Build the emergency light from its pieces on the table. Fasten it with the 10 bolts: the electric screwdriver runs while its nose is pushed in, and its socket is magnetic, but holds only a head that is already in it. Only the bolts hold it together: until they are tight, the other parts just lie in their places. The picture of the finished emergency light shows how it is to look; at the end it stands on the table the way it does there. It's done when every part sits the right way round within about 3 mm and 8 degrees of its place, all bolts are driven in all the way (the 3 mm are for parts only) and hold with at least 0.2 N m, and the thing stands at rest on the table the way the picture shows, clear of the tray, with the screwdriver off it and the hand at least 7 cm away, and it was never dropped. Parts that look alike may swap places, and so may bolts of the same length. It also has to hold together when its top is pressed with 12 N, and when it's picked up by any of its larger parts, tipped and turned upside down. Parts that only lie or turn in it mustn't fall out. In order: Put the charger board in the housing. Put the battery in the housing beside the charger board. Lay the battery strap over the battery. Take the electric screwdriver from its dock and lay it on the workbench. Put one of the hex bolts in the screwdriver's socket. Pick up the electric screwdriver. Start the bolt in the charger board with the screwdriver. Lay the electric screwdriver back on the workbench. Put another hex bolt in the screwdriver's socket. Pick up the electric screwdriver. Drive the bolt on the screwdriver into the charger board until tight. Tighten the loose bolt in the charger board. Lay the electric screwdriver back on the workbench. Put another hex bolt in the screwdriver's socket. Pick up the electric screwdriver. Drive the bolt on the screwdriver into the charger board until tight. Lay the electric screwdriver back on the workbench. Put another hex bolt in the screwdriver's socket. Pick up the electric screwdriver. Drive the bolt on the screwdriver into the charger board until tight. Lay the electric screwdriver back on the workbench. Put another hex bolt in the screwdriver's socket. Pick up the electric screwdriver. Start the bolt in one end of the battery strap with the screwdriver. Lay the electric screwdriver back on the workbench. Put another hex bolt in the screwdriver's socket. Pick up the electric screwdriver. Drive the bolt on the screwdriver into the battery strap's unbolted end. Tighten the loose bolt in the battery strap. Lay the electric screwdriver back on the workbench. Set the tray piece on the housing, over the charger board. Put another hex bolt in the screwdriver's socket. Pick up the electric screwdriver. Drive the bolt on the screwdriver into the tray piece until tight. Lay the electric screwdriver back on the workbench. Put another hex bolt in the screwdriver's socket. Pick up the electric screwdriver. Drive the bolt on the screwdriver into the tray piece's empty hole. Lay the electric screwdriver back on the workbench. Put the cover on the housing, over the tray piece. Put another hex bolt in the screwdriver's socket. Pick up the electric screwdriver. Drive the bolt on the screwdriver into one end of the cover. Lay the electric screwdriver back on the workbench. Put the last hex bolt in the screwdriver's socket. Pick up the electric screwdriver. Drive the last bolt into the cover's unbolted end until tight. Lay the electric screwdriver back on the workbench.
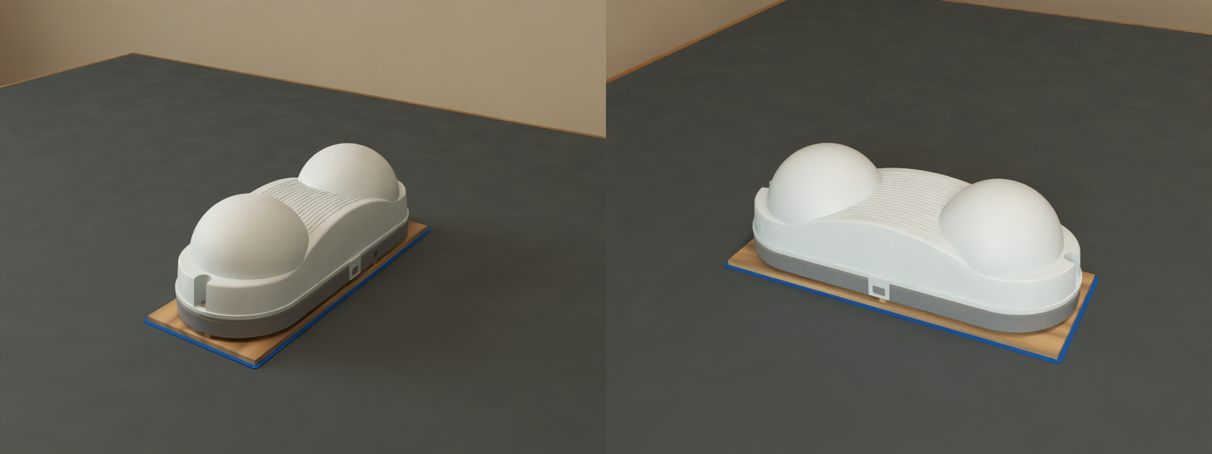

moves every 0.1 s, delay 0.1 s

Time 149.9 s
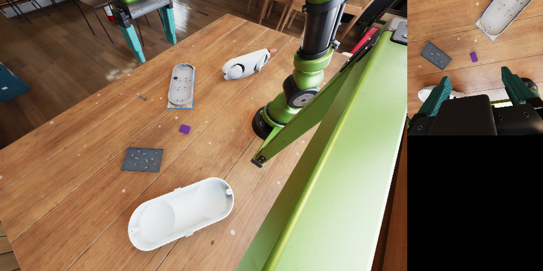C562 R470552341500600500564500577094e546506336

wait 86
R500501500500499500500
R501504498499494500500
R502508496498488500500
R504512494497480499500
R505516493497473498460
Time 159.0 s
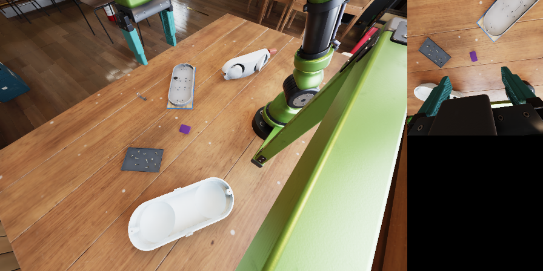C562 R470554340500600498557502582094e547506336

R506519491496469498500
R507521490496468498500
R507521491496467497500
R508521492496466497500
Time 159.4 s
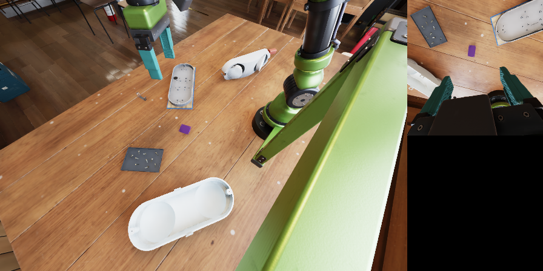C562 R473562336505600494515506599082e548506337

R508522491497466496500
R508522491498467496500
R508521493498467496500
R508521494499467495500
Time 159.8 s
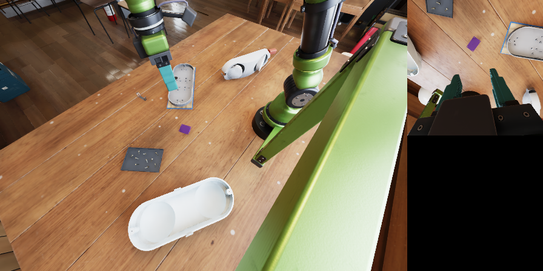C562 R476572333514599494464511593054e546507338

R508521493500467495500
R508521492500466495500
R508521493500466495500
R507521494501467495500
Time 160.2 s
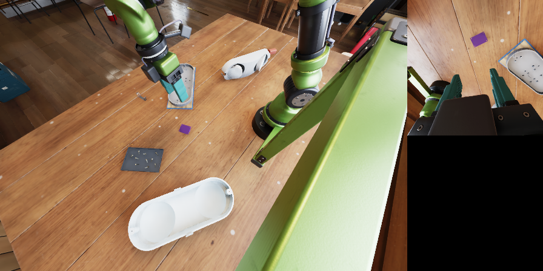C562 R480581329522597502424516563054e542508337

R507521494502467496500
R506520494502467496500
R505520495503467496500
R505520495503466497500
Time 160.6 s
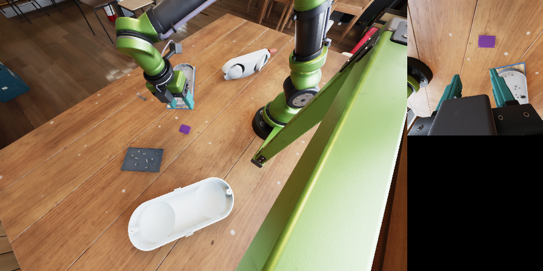C562 R483591327524596517404521518054e540509336

R504520495504466498500
R504520493504467498500
R504521493504467498500
R503522493505467499500
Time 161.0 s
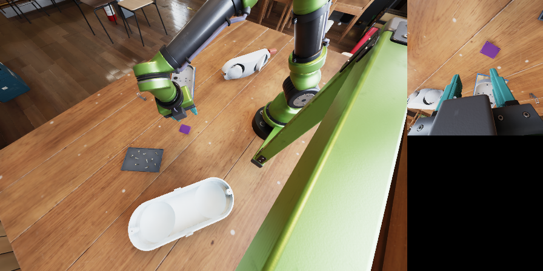C562 R485600324515593533409526469054e539510333

R502521493505467500500
R501521492504468500500
R501519492504470500500
R502516493504473501500
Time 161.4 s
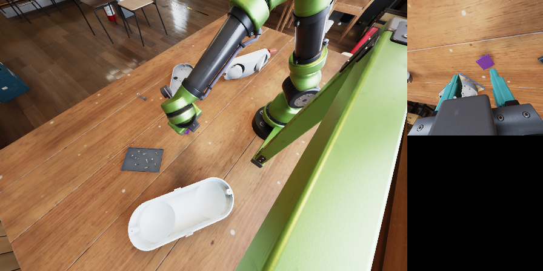C562 R486610321496590543436531430054e539510331

R502512495503479501500
R501508496501487500500
R500503498500494500500
hold
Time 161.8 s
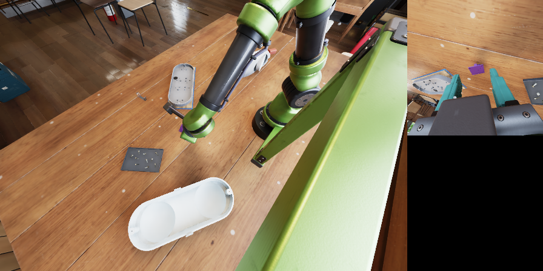C562 R487616319481588543461534414054e539510329

hold
hold
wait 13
R500501500
R499505502
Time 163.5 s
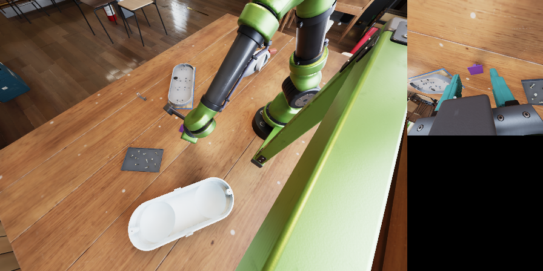C562 R487616319481588543462534414054e540510329

R498510506
R497516509501500500500
R496520511
R495519510
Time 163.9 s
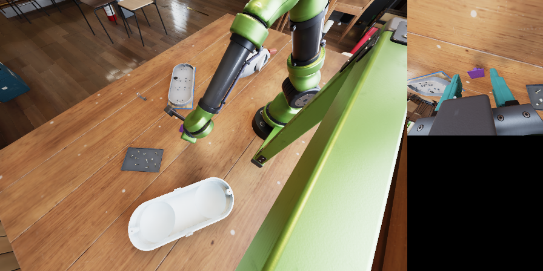C562 R485621321481588544462534414054e537511329

R495516509500499500500
R496512506
R498507503500500500500
R499503502
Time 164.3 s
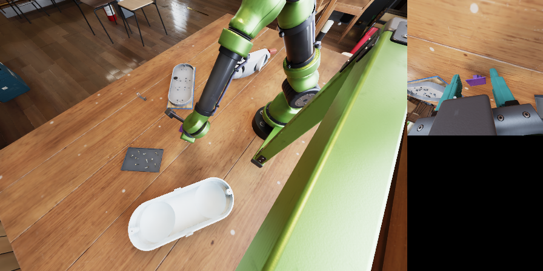C562 R484628325481588544463535414054e531515330

hold
R499501501500500500496
hold
hold
R500501501501500500496
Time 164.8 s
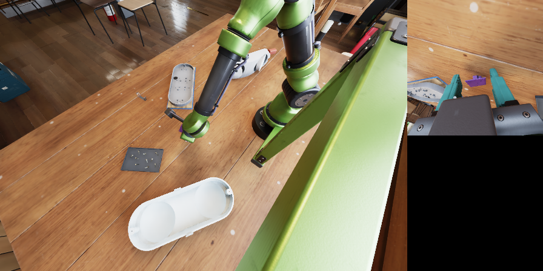C562 R484628325481588543463534414052e531515330

R500500500501500500496
R500500500500500500496
R500500500500500500496
R501500500500500500496
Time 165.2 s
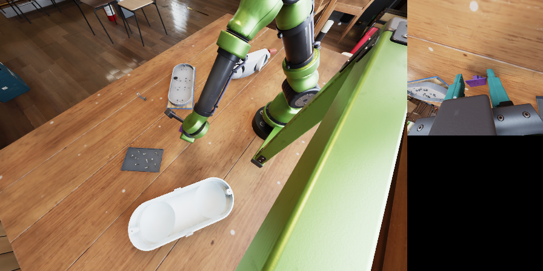C562 R483628325481588544463535414044e530515330

R500500499500500500496
R500499499500500500496
R500499500500500500496
hold
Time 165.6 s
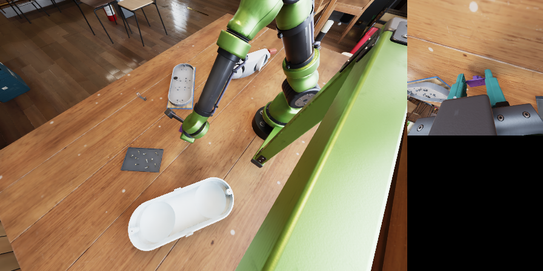C562 R483628325481588544463535414036e531515330

hold
R500500500500500500496
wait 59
R500496500
R500490500
R500483500500502500500
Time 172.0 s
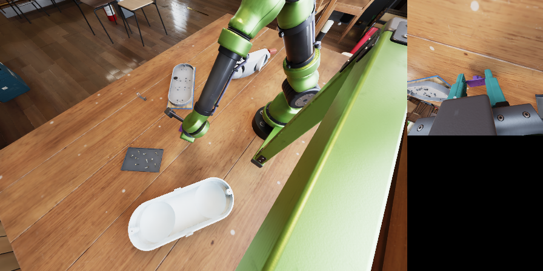C562 R483627325481588544463535414036e531515330

R499478501500504501500
R499476502499510504500
R500475504499517506500
R500476506499523508500
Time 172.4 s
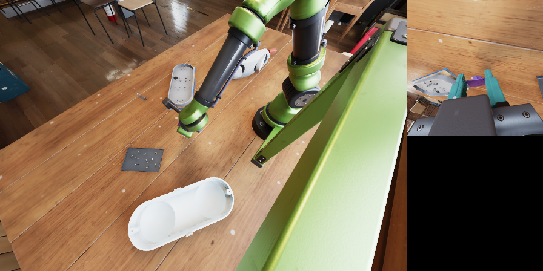C562 R483617326482587545452532419036e537511331

R500480508499527510500
R500484507500530512500
R501486507500531512500
R501487508500531513500
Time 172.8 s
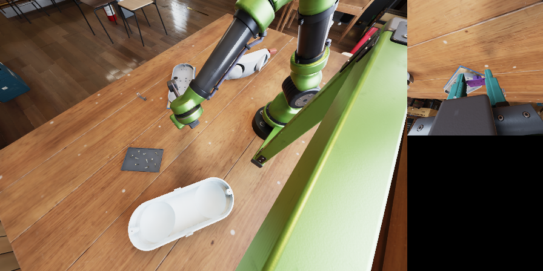C562 R483608329489586550418521447036e541509330

R502489508501531513500
R502491508502531514500
R502492508502530514500
R502492506503530514500
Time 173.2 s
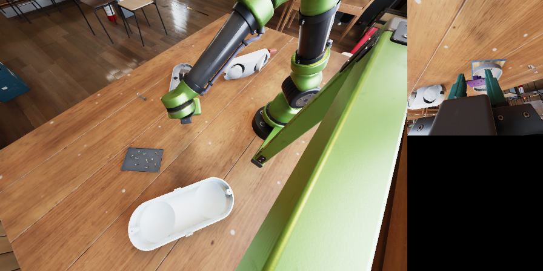C562 R484604332497583555400501492036e541509329

R502493506503530514500
R502494506504530515500
R502494506505530515500
R502495506505529515500
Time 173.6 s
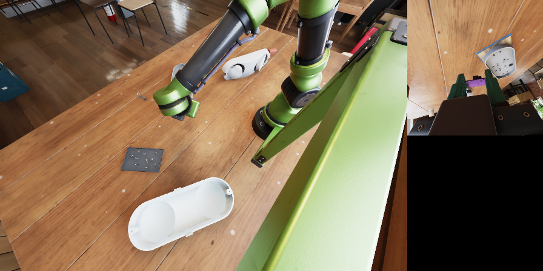C562 R485600335505580559409479537036e540509328

R503496506506529516500
R503497505507529516500
R503498505507528516500
R503499505508528517500
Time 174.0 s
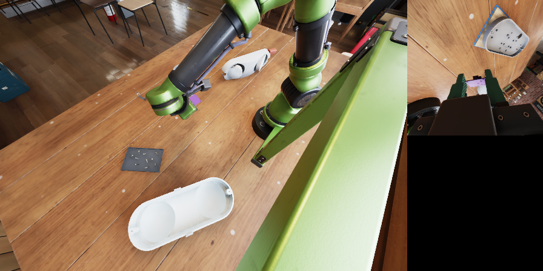C562 R486599338514577563442455568036e538511326

R502500504508528517500
R502500504509528517500
R503501503509527517500
R504502503510527517500
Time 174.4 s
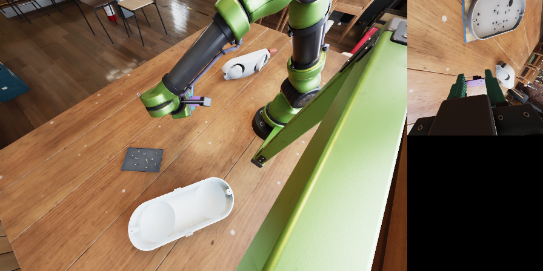C562 R487599339522573565488436576036e535513324

R504503503511527517500
R503504503512526518500
R503504502512526518500e491506501
R503505501512525518500
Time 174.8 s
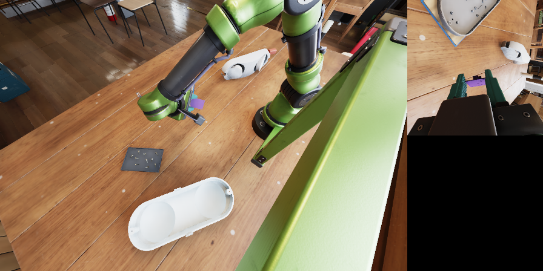C562 R489600341530568567536427558036e532515322

R504507502513525518500
R504508502514525518500
R503508502514525518500
R503509501515524518500e489509501
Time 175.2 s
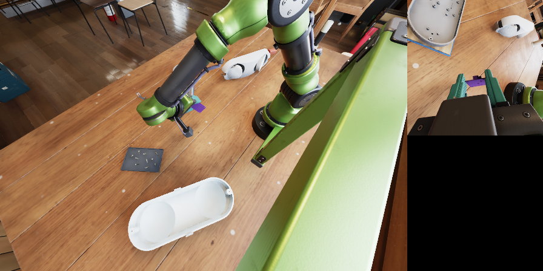C562 R491603341538564567571434522036e528518321

R504511500515524518500
R504511500516524518500e488511500
R503512500517523518500
R503514501517522518500
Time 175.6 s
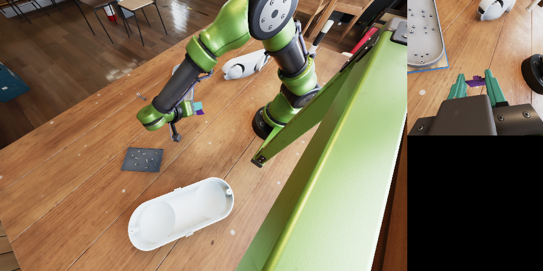C562 R492608341546559566587456478036e523523321

R502515500517521518500
R501516499516519516500
R502516499514516514500e488514504
R502513499510512510500
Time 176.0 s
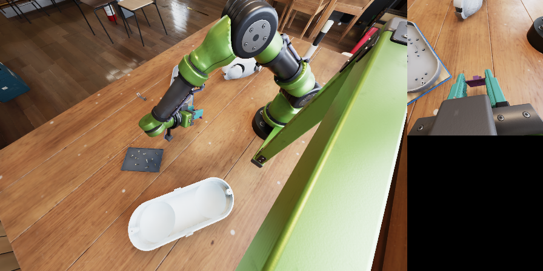C562 R493615341553554566582488444036e518529318

R501509499506508506500
R500504500503504503500
R500501500
hold
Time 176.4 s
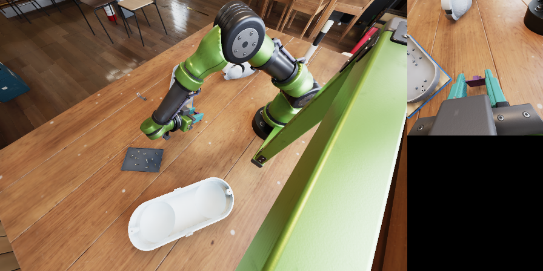C562 R494618341555553565576500435036e515532320

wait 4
R500500500500500500507
R500502500
R500504499
R498505497
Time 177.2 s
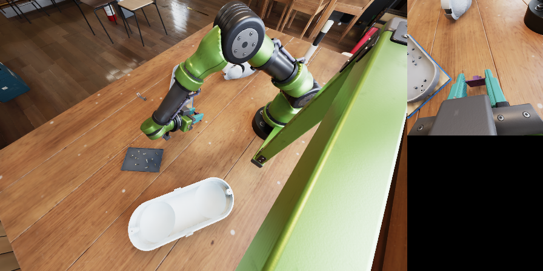C562 R494619341555553565576500435036e515533320

R497505496
R496505494500500501500
R495504493499500501500
R494503492498500502500
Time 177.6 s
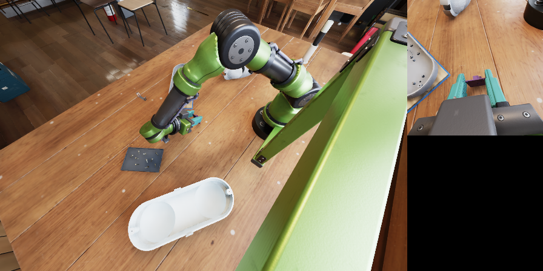C562 R492621339555554564576500435036e513535319

R493504491496500504500
R492505491493500505500
R493505491491500507500
R493506492489500509500
